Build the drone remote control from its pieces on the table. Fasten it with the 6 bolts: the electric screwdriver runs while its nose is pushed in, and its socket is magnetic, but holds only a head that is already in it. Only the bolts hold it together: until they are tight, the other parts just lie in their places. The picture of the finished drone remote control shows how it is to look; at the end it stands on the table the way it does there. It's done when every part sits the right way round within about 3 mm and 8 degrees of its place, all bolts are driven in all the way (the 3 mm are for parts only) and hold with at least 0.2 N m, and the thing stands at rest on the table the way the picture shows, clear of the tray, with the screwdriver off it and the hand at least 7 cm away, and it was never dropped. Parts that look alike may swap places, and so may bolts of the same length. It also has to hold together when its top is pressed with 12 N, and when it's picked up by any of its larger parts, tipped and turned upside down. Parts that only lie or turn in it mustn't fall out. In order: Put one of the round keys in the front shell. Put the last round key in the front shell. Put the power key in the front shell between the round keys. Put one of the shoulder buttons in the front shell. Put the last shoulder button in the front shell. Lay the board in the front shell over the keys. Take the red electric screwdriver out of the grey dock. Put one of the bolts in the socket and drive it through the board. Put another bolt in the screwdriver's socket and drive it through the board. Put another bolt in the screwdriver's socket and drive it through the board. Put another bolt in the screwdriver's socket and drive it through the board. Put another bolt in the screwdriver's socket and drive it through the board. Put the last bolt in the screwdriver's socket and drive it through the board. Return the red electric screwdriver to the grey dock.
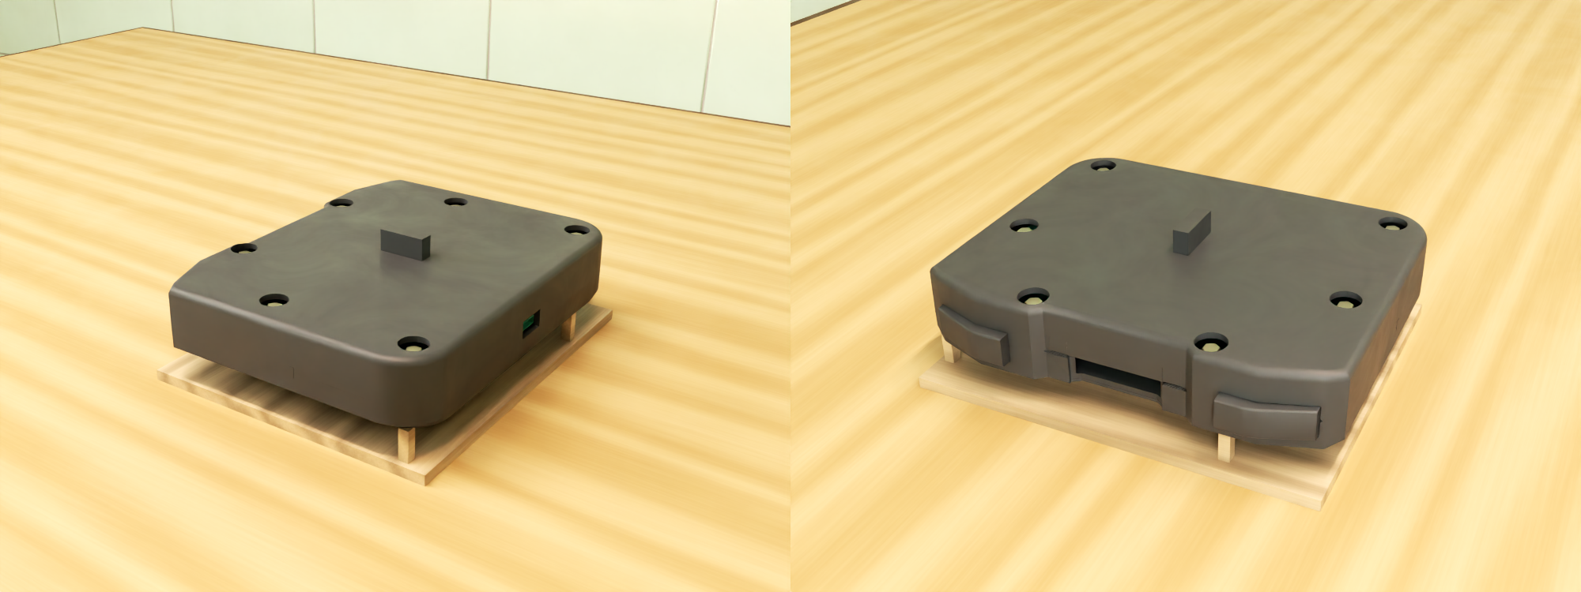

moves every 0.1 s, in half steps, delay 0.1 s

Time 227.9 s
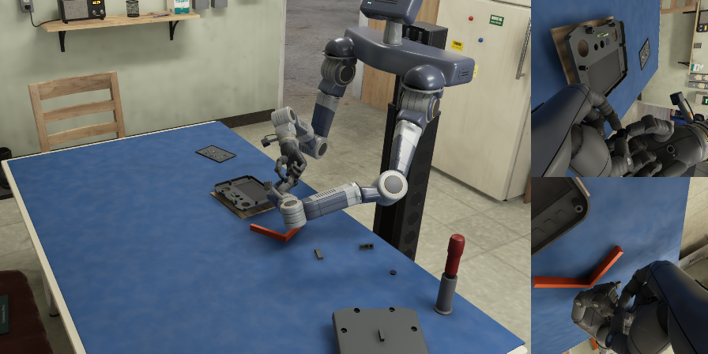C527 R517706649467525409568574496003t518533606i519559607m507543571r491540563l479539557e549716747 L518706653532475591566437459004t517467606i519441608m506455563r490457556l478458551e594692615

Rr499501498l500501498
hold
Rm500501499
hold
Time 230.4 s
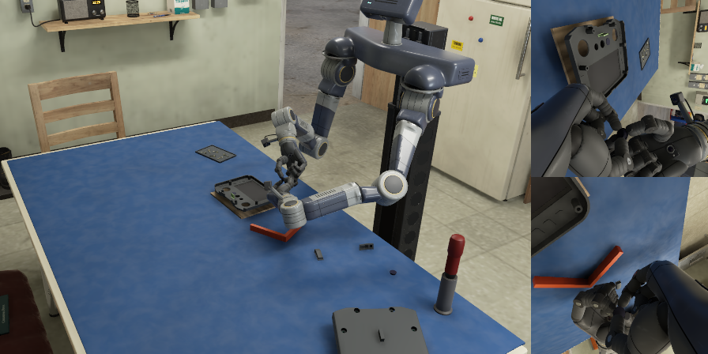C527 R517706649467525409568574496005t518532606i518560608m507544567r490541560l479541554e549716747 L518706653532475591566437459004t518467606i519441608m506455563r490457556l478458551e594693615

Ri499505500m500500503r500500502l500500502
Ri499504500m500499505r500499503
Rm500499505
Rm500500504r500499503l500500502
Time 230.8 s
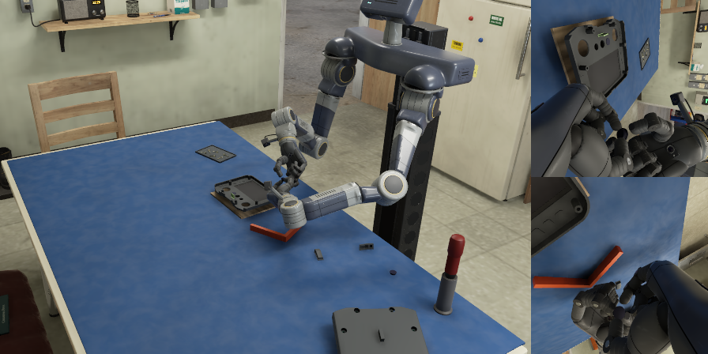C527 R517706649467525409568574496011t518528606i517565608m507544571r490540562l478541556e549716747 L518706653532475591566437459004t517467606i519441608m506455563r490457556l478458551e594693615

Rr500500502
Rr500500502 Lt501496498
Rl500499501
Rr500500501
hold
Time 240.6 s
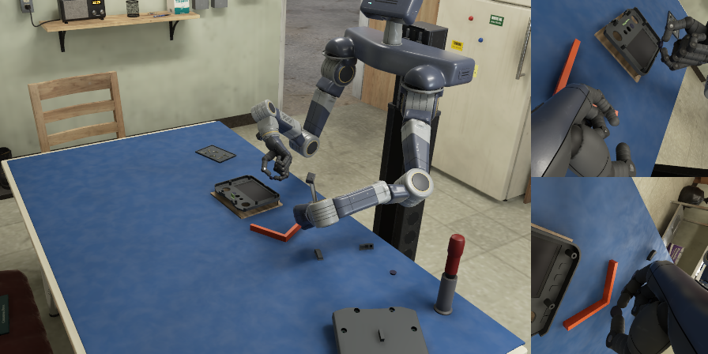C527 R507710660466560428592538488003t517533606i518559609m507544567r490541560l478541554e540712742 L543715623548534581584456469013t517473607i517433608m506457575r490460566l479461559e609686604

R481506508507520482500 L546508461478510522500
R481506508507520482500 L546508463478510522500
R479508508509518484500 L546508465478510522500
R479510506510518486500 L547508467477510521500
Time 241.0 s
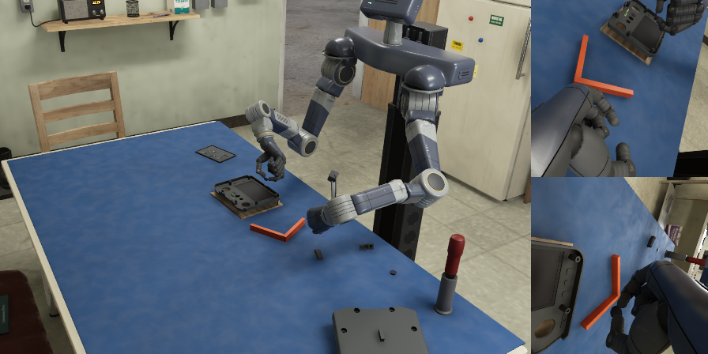C527 R502712662464569437593526476003t517533606i518559609m507544567r490541560l478541554e538711741 L552718613546555570589466469013t517473607i517433608m506457575r490460566l479461559e619685603

R479508506509520484500 L548510465477510521500
R479508508509520484500 L548512465478510522500e545498502
R479510508509518484500 L546512465478510522500
R479510508508520486500 L546510465477510521500
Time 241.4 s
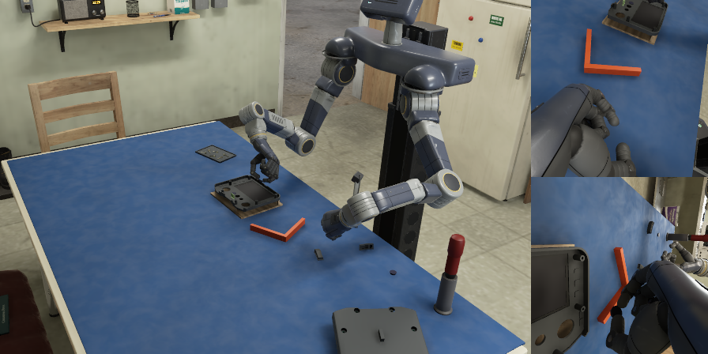C527 R497715663465578448592517464003t517533606i518559609m507544567r490541560l478541554e536710740 L563721604540573556591475467013t517473607i517433608m506457575r490460566l479461559e629686603

R479510506508520486500 L548508465479510520500
R479510506510520486500 L548508465479510520500
R481512508509520484500 L548512465477510521500
R481512508509518484500 L547512467477510521500e544504518
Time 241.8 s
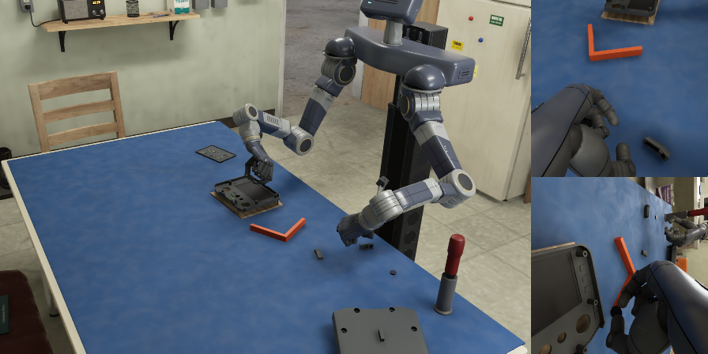C527 R493718665467585459587510452003t517533606i518559609m507544567r490541560l478541554e534708739 L572725595531586541592484464013t517473607i517433608m506457575r490460566l479461559e639687606

R477510506510518486500 L547512469477510521500
R477512506510520486500 L547514469477510521500
R477514506510520486500 L547516469479508520500
R479516506510520486500 L545516471480508522500
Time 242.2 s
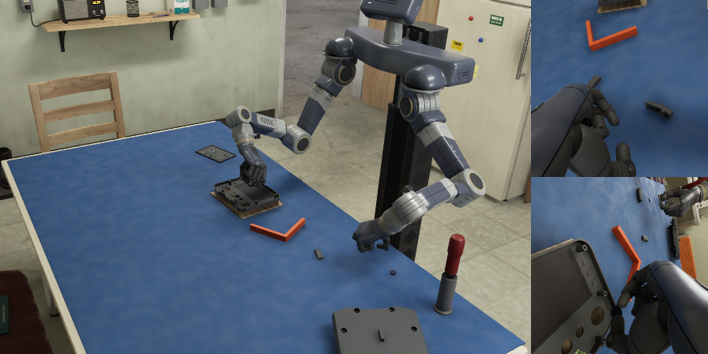C527 R488721666473591470580504440003t517533606i518559609m507544567r490541560l478541554e531707737 L582728587519595523591492459013t517473607i517433608m506457575r490460566l479461559e649689611

R479518506510520488500 L547518471477510521500
R478520504510520488500 L544520472479510518500
R480520504510518488500 L538522473481508518500e522506522
R485524505506514491500 L530526478486506513500
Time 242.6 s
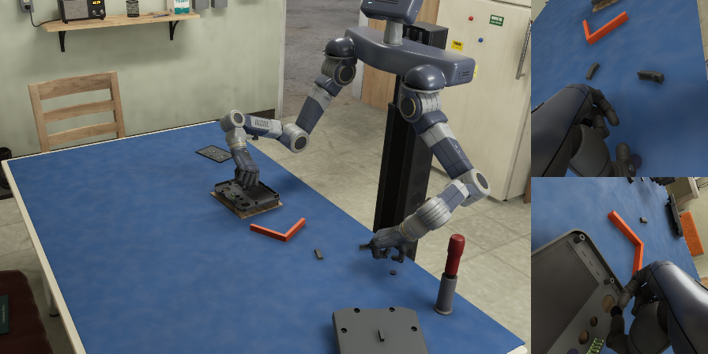C527 R483726667479596480570501429003t517533606i518559609m507544567r490541560l478541554e529705736 L591733579504600508588500453013t517473607i517433608m506457575r490460566l479461559e655693618

R489528504503510495500 L522530488490504510500
R495530505 L511526496
R499526504502502500500 L506520499
R501516504 L500512502
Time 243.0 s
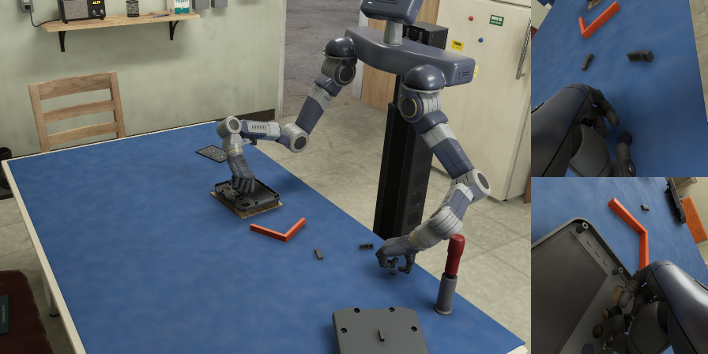C527 R481732668481597484566501424003t517533606i518559609m507544567r490541560l478541554e529705736 L595739576498600502587502451013t517473607i517433608m506457575r490460566l479461559e658694622

R502506502
L500500502
Ri500496497
hold
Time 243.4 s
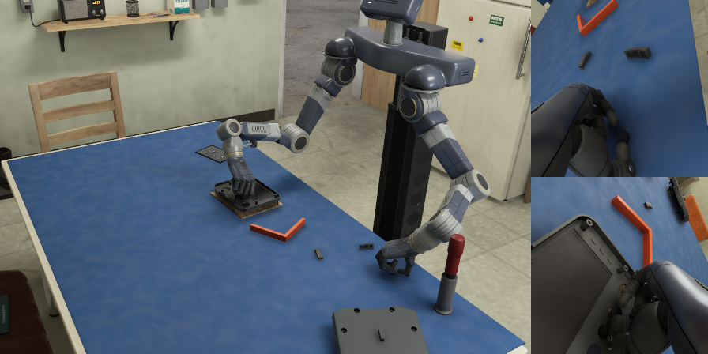C527 R481733668481597485565501424003t517533606i518559609m507544567r490541560l478541554e529705736 L595741576499600502587502451013t517473607i517433608m506457575r490460566l479461559e657695622

hold
Ri501496498
hold
hold
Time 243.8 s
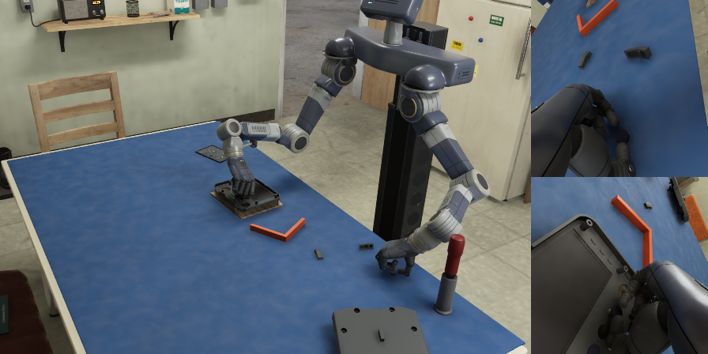C527 R481733668481597485565501424003t517533606i518559608m507544567r490541560l478541554e529705736 L595741576499600502587502451013t517473607i517433608m506457575r490460566l479461559e657695622

Rt500501499
hold
hold
hold
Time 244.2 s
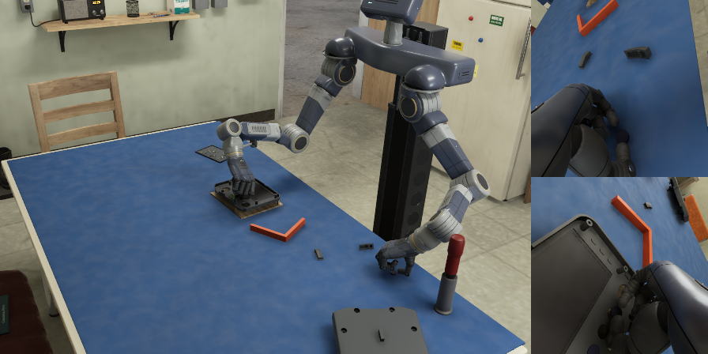C527 R481733668481597485565501424003t517533606i519558608m507544567r490541560l478541554e529705736 L595741576499600502587502451013t517473607i517433608m506457575r490460566l479461559e657695622

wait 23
R500500502
R498502502
R498504500498500498500
Rt501501499
R501502504500500498500
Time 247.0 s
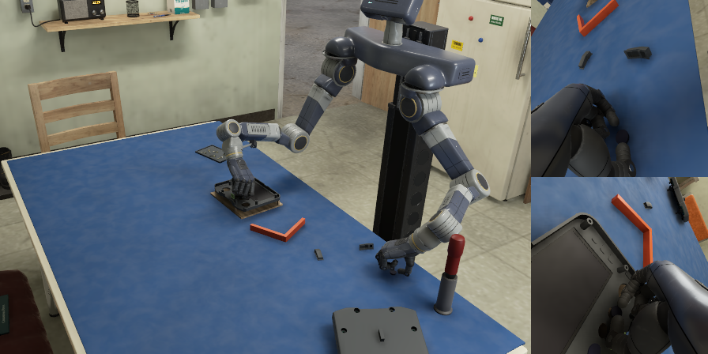C527 R481734668482597485565500424003t517533606i519558608m507544567r490541560l478541554e529705736 L595741576499600502587502451013t517473607i517433608m506457575r490460566l479461559e657695622

R503502504505500495500
R502502502510500490500
R500502500514500485500t499501499
R498502500515500481500
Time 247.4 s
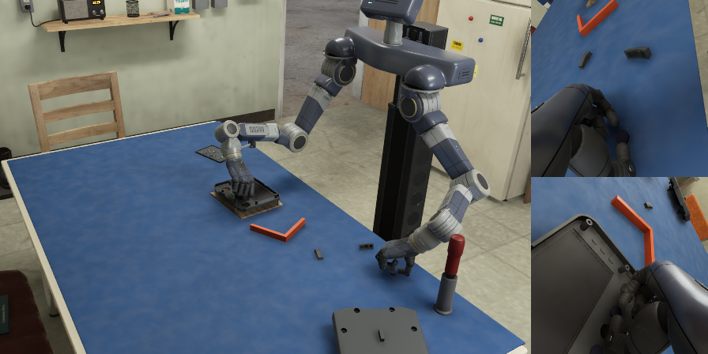C527 R481735668486598488565500424003t518533607i519558608m507544567r490541560l478541554e528704735 L595741576498600502587502451013t517473607i517433608m506457575r490460566l479461559e657695622

R498502500517500481500
R498500500514500485500
R500498502507500493500
hold
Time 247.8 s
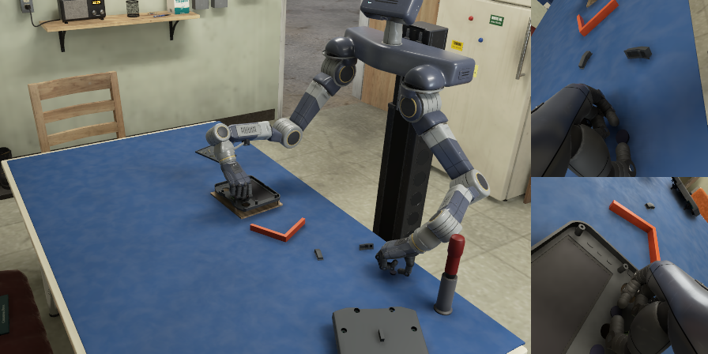C527 R481736668499600499565500424003t518532607i519558608m507544567r490541560l478541554e522697730 L595741576499600502587502451013t517473607i517433608m506457575r490460566l479461559e657695622

hold
hold
R500500502
hold
